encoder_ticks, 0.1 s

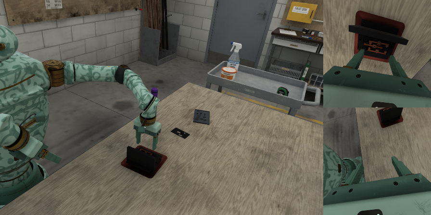R joints 86 36 -53 120 127 -102 22, 441 -42 230, 0 58 -81, 100 1 1, 81. L joints 98 56 -86 90 120 -107 164, 562 345 87, 1 0 -100, -100 -9 -1, 72. Torso joints 208. Base. Camera 1038 -373 784, -43 75 -50, 84 54 9
3022,2452,1446,3417,3495,886,2296,81,3161,2684,1068,3077,3415,833,3912,72,208,0,0,2048

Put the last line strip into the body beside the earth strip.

3022,2452,1446,3417,3495,886,2296,81,3171,2704,1072,3070,3431,816,3894,72,208,0,0,2048
